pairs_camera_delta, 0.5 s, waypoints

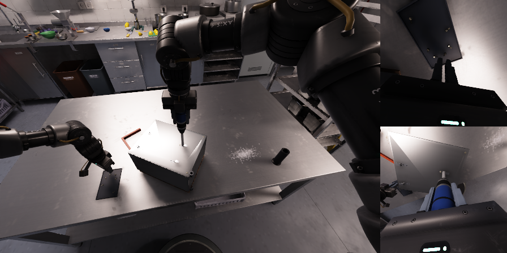R -34 -23 549, 0 68 73, 100 -1 0, 37. L -415 224 743, 0 69 73, -89 -32 31, 8. Base. Camera 1496, 0 -68 -73

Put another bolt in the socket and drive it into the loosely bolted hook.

R: position x=+0 y=+2 z=+2 rotation rx=+0.0 ry=+0.1 rz=+0.0 grip=-37 | L: position x=+0 y=+0 z=+0 grip=+1 | base forward=+0 left=+0 turn_left=+0.0
